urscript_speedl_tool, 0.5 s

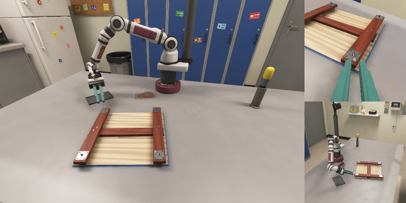R -273 369 622, 35 48 -80, -92 0 -40, 14. Camera 434, -1 52 85, 100 2 0

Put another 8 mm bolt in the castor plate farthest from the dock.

speedl(in_tool([-0.008, -0.009, -0.028, 0.25, 0.03, -0.50]), a=5)
rq_move(209)
